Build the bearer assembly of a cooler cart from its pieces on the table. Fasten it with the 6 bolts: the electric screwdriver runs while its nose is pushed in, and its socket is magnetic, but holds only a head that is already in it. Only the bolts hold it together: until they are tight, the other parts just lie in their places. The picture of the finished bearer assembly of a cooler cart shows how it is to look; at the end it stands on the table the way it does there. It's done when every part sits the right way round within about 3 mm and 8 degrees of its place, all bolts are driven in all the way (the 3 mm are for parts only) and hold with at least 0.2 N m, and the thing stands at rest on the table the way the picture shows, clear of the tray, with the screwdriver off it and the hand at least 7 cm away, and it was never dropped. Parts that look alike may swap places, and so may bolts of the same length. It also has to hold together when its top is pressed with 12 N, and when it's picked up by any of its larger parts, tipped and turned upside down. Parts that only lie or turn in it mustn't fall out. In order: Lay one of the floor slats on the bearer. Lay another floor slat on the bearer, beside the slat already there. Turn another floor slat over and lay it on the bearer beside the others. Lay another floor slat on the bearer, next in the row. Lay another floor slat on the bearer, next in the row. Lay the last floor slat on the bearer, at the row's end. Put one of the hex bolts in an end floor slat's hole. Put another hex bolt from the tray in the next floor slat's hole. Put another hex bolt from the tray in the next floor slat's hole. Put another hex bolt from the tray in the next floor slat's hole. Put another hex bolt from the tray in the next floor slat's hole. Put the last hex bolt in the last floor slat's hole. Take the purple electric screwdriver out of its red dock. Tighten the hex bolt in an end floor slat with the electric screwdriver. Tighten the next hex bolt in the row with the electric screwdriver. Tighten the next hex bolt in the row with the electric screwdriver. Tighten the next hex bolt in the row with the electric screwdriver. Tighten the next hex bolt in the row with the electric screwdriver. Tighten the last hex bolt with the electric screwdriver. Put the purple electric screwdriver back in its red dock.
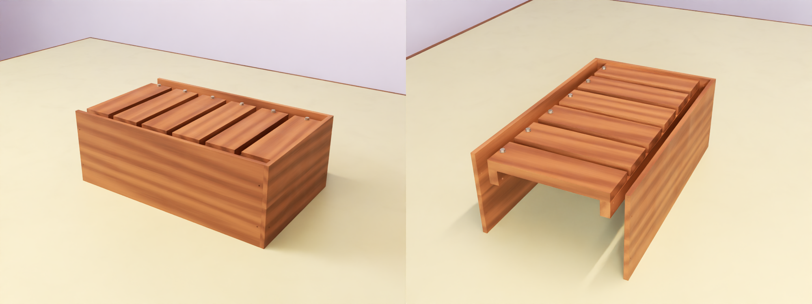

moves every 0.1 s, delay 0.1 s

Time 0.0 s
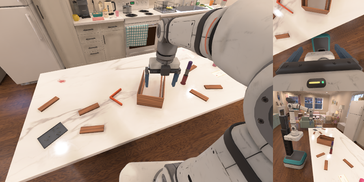C544 R527589349501600500600499502110e537514258 E498545

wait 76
R497499500500501500500
R492500499500503500493
R483503499500507500500
R474508498500510500488
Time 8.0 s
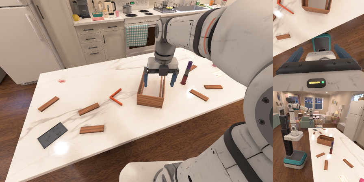C544 R524589348501600500600499499103e537514258 E498545

R465515497500513500500
R458521497500516500494
R454526497500518501500
R453531497500518501493
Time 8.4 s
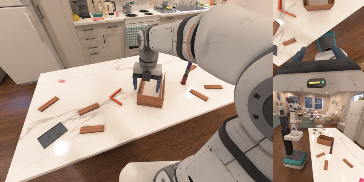C544 R509596348502600500598498478090e537514261 E498545

R454533496500518501500
R455534496500519501493
R455535497500519501500
R456536498500518501493
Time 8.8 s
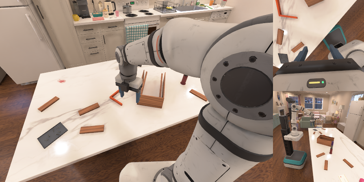C544 R489610346502600499588498452075e532514270 E498545

R455537497500518501500
R455537497501519501493
R455537497501519501500
R456538497500519501497
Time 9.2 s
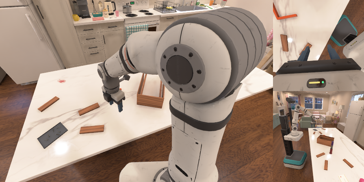C544 R468628345502600499569498428061e518518285 E498545

R457538498500518501500
R457539498500518501500
R458538498500518501500
R460538499500518501500
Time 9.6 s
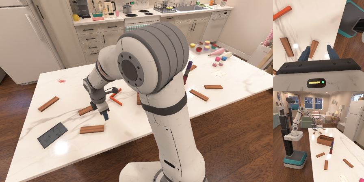C544 R453642344501600499551498414058e506523292 E498545

R464536499500517501500
R467534498500516501500
R471532498501514501500
R475530498501513500500
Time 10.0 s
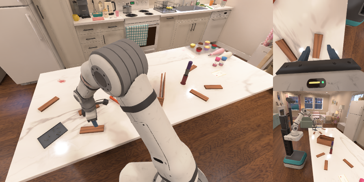C544 R438657343501600499528498404058e491533300 E498545

R480526499500511500500
R485523499500509501500
R489518500500507501500
R493514500500505501500
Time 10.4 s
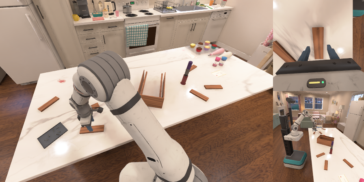C544 R430668342501600499513499401058e481541303 E498545

R496509500500503500500
R498505500
R499503500
hold
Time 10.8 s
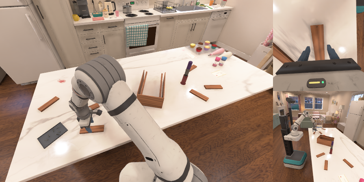C544 R428672342501600499510499400058e478544305 E498545

hold
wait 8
R500502499
R500506499500500500503
R500510499
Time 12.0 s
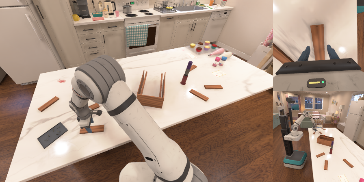C544 R428672342501600499510499400058e478545305 E498545

R499513500500500500496
R499511500
R500508500
R500504500
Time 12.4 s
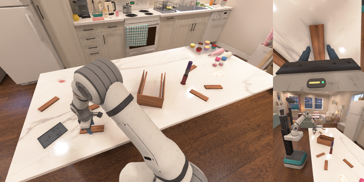C544 R428677342501600499510499400054e476548306 E498545

hold
hold
R500500500500500500460
R500500500500500500460
R500500500500500500460
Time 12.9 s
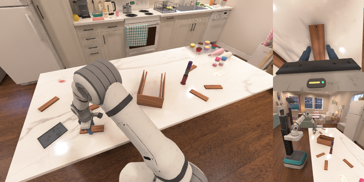C544 R428678342501600499510499400054e475548307 E498545

R500499499500500500460
R500499500500500500490
R500499500500500500490
R501500500500500500490
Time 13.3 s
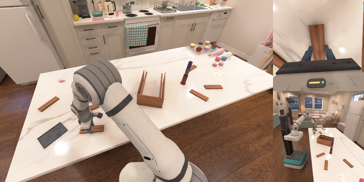C544 R428678342501600499510499400043e475548307 E498545

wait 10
R500498500
R500495500
R504490502500501500500
R509484505499502500500
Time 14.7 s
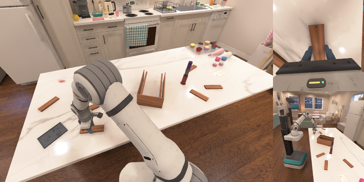C544 R428678342501600499510499400043e476548306 E498545

R517479510498502500500
R523475514498502500500
R531474518498503500500
R538475521497504499500
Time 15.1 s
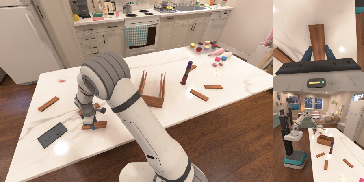C544 R435669346500600497507497400043e483542307 E498545

R542478523496504499500
R543480524496503499500
R544482524497503500500
R544483525497504500500
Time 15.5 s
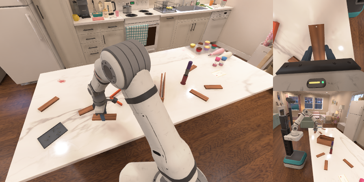C544 R452660355500600491502491400043e495536309 E498545

R544484525497504499500
R544485525497504499500
R544486525497504499500
R545486526497503500500
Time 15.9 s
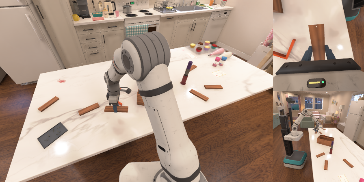C544 R470653366500599487496487401043e506533313 E498545

R545487526497503500500
R545487526497504500500
R544488526497504499500
R543489526497504499500
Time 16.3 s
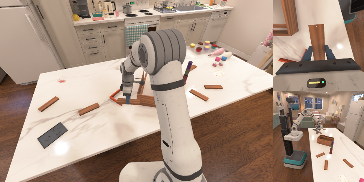C544 R490647377498598482491482402043e516533317 E498545

R542490525497503500500
R541492523497503500500
R538494521497503500500
R534495520498503500500
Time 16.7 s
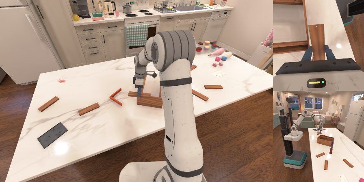C544 R510643389497597477485477404043e526536324 E498545

R530498517498502500500
R526501515498502500500
R521506511
R516508509499502500500
